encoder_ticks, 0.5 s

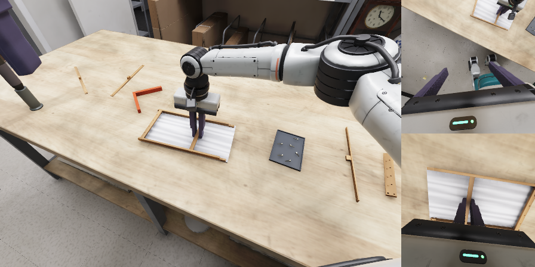R joints 92 10 -108 61 100 -76 75, 564 -73 20, 0 -1 -100, 44 90 0, 12. L joints 141 40 -91 97 136 -115 67, 325 185 415, 0 0 -100, 1 -100 0, 128. Torso joints 278. Base. Camera 148 -13 485, 66 -11 -74, -16 -99 0
3098,2167,821,2746,3191,1182,2904,12,3650,2504,1017,3150,3592,743,2815,128,278,0,0,2048

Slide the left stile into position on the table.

3109,2122,804,2768,3206,1198,3152,0,3650,2504,1018,3151,3592,743,2815,128,278,0,0,2048
